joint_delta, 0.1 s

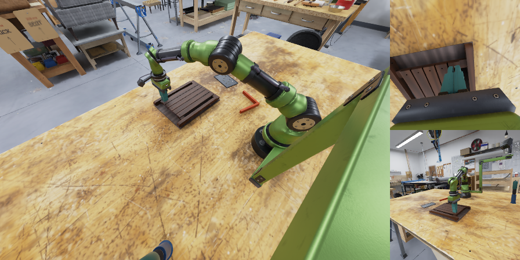R joints -30 58 -22 55 -4 82 77, 540 192 57, 1 -1 -100, 100 0 1, 5. Camera 32 450 536, 41 -40 -82, -69 -72 0

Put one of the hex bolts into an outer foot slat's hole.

R499497500504500498500496
